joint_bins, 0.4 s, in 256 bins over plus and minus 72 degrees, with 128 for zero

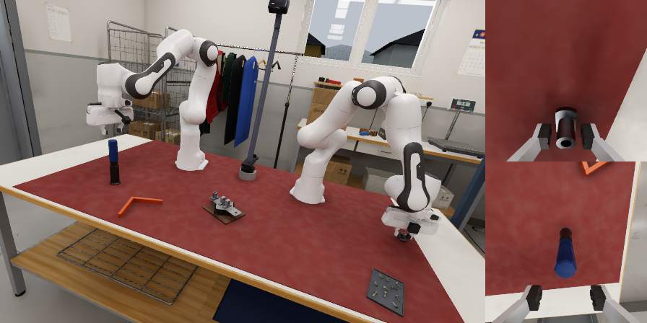R joints -45 -16 21 147 8 49 -112, 450 -533 262, 0 0 -100, 99 -14 0, 56. L joints -34 28 -26 141 44 18 -94, 225 777 24, 0 0 -100, -11 99 0, 34. Camera 1262 304 576, -90 -25 -35, -31 94 13

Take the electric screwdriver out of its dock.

128 128 128 128 128 128 128 178 128 128 128 128 128 128 128 0
